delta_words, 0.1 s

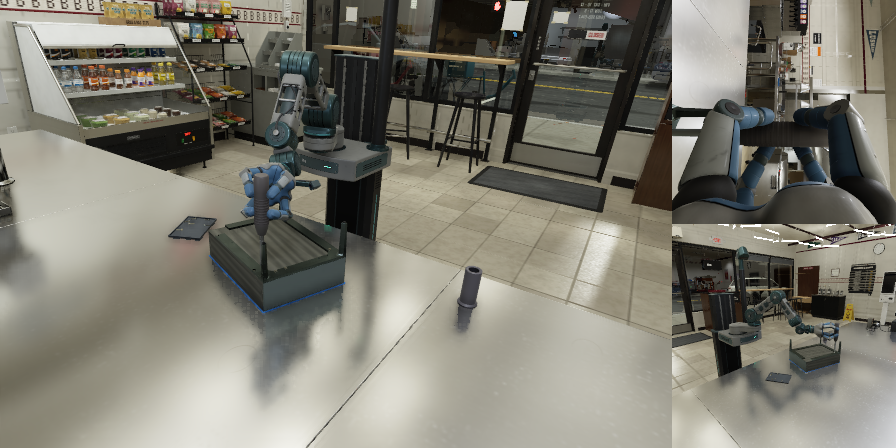R -140 350 864, -9 2 -100, -70 -72 5, 41, tips 0 -31 155, 30 0 155, 0 29 155, -29 0 155. Base. Camera 1358, 2 41 91, 100 -5 0

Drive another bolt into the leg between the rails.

R right 1 near 1 tipaway 0 close 15t501519491i468500483m506468482r529499484 B500500500
